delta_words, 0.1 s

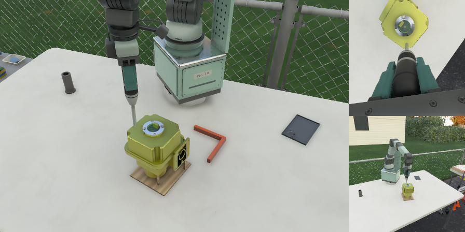R -115 433 654, 0 100 0, 23 0 -97, 35. Camera 810, 0 65 76, 100 0 0

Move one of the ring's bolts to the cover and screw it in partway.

R left 4 up 1 near 1 cw 10 close 35
